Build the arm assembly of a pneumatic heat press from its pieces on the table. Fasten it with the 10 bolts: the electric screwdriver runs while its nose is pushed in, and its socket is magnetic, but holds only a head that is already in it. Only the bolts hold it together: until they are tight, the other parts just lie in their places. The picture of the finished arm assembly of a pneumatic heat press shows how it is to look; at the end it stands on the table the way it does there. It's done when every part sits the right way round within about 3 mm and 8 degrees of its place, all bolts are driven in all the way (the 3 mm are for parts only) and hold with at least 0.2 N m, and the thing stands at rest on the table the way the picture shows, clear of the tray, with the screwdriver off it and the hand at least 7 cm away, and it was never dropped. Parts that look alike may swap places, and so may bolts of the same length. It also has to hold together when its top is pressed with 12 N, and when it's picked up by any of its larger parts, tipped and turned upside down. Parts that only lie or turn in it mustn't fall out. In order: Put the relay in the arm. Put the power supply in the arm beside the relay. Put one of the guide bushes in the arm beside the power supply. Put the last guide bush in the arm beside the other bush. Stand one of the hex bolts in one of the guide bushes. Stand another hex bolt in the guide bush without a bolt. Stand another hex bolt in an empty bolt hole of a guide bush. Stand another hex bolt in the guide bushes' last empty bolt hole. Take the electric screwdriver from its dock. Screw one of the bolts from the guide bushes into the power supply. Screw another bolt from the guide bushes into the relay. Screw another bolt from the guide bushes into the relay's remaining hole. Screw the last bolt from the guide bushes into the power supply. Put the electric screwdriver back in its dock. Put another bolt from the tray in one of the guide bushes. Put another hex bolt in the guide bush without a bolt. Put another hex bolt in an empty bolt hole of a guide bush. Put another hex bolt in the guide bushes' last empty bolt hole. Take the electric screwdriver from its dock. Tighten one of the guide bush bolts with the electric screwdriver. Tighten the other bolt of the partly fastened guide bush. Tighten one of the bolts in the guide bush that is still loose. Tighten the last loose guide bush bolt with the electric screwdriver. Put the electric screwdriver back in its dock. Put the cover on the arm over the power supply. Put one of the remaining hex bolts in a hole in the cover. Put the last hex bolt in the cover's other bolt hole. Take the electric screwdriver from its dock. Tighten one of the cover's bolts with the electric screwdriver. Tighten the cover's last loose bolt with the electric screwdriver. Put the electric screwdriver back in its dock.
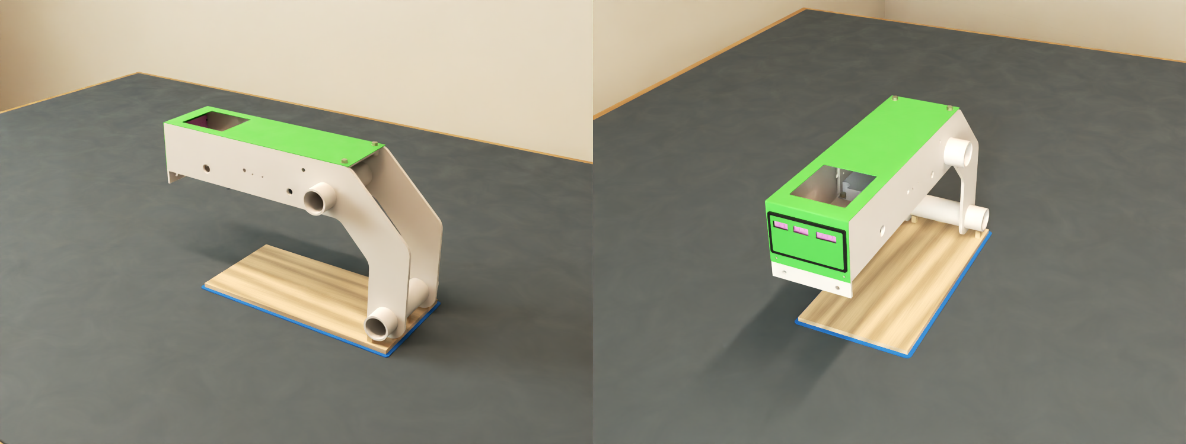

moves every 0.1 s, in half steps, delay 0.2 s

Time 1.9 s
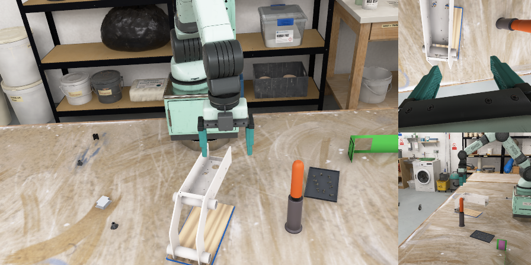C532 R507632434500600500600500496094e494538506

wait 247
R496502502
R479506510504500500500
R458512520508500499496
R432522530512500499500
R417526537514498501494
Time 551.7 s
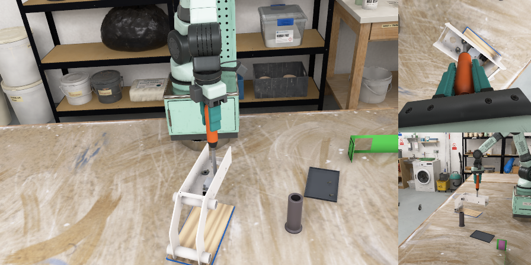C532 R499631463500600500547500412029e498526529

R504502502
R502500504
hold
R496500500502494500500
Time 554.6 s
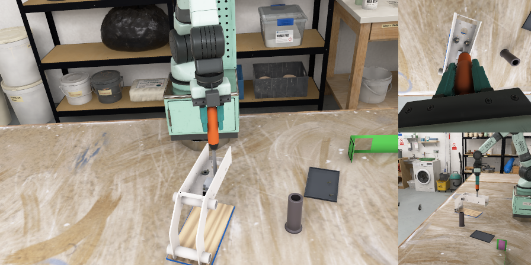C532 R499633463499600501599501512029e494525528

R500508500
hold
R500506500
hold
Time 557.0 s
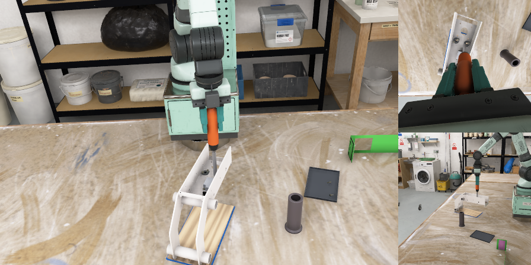C532 R499634463500600500599500512029e494526527

hold
R500504500
R502496500
R502480500
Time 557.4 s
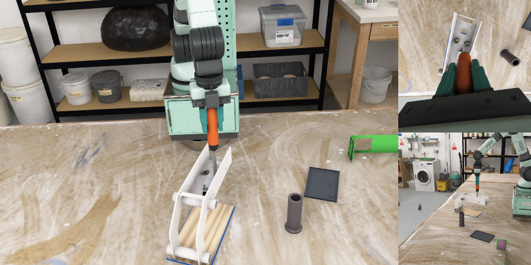C532 R499634463500600500599500512029e490525527

R506470503
R513464507
R515476511498500500500
R513496509
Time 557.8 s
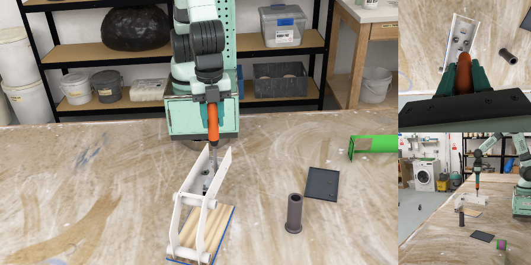C532 R500628464500600500599500511029e490524530

R509508507
R504508504
R502506500
R500504500
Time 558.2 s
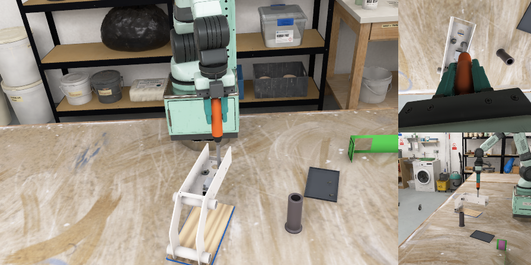C532 R502629465500600499599500512029e490524532

R500502500
hold
hold
hold
hold
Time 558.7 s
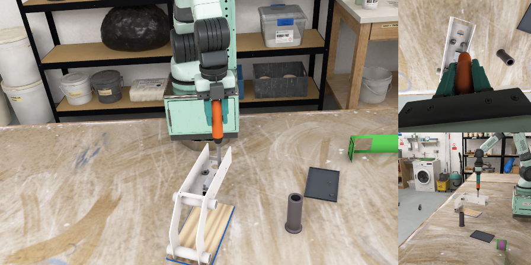C532 R502630465500600499599500512029e490524531

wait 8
R502500502
hold
R502502500
R500502500
R500504500
R500504500
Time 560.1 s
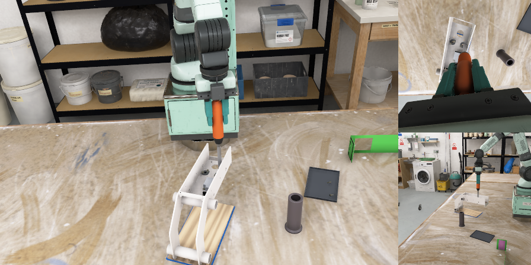C532 R503630465500600499599500512029e491524531

R500504500
R500504500
R500504500
R500498500
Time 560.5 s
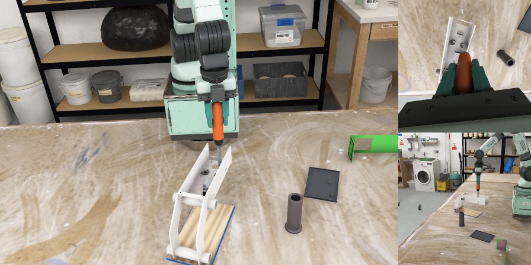C532 R503631465500600499599500512029e491524530

hold
hold
hold
hold
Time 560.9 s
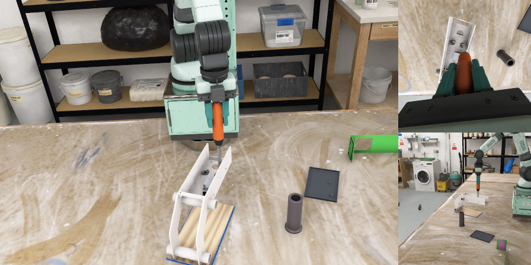C532 R503631465500600499599500512029e491524530

hold
hold
R500502500
R500508500
R500512502
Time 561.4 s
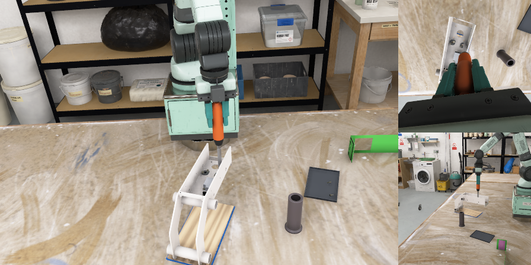C532 R503631465500600499599500512029e491524530

R500510502
R500508502
R500508500
hold
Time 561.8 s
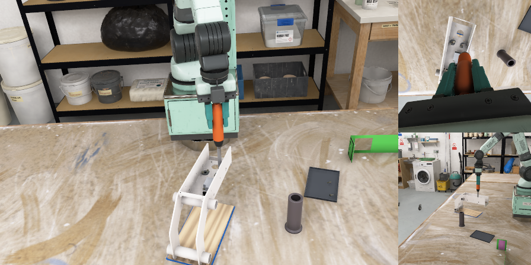C532 R503632465500600499599500512029e491524530

R500508500
hold
hold
hold
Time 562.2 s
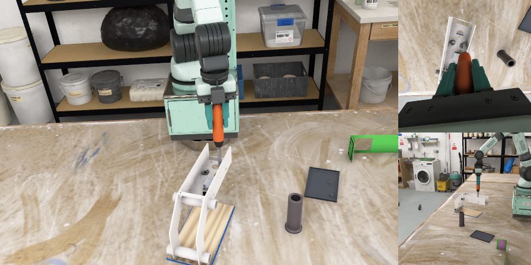C532 R503633465500600499599500512029e491525529

hold
hold
hold
R500508502
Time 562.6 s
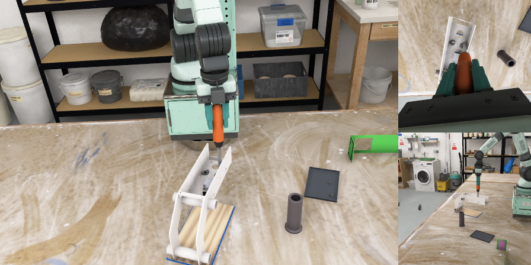C532 R503633465500600499599500512029e491525529

hold
hold
R500506500
hold
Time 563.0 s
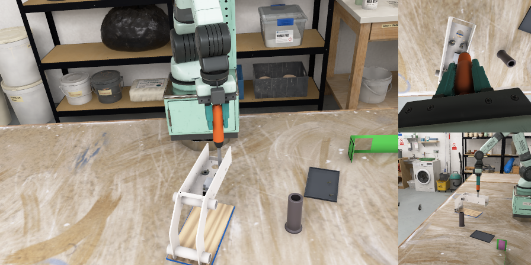C532 R503633465500600499599500512029e491525529

hold
R500508500
hold
hold
